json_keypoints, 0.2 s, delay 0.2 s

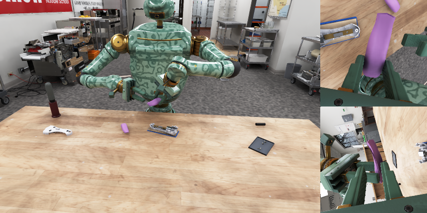R 457 -52 938, 56 82 -13, -5 -12 -99, 24. L 464 25 930, -30 -42 -86, -51 -69 52, 30. Base. Camera 1311 99 1326, -89 -7 -45, -8 100 1
{"right": {"points": [390.7, -150.8, 953.5, 458.6, -49.6, 960.0, 456.3, -54.9, 916.4]}, "left": {"points": [499.7, 75.6, 1032.9, 450.9, 8.0, 943.1, 476.5, 42.7, 917.1]}, "base": [0.0, 0.0, 0.000]}

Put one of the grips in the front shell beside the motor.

{"right": {"points": [395.8, -140.3, 952.2, 465.6, -40.4, 958.5, 462.7, -45.4, 914.9]}, "left": {"points": [500.5, 70.1, 1034.2, 451.5, 0.1, 946.5, 475.0, 33.3, 920.2]}}
